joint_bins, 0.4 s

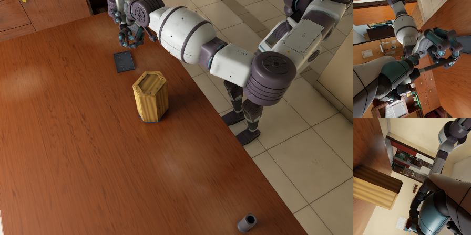R joints 70 54 -42 97 -33 60 20, 740 -158 247, 62 77 -14, -77 63 11, 0, tips 25 50 133, 28 66 135, 9 55 83. L joints 123 28 -89 100 -92 25 107, 796 -191 375, 80 -44 -42, 52 85 10, 0, tips 84 -118 98, 31 -43 87, 7 -40 73. Torso joints 413. Base. Camera 962 710 1008, -26 -49 -83, -89 46 1

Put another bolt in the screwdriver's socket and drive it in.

128 128 128 127 128 128 127 0 128 128 128 128 128 128 128 128 128 128 128 128 128 128 128 128 0 128 128 128 128 128 128 128 128 128 128 128 128 128
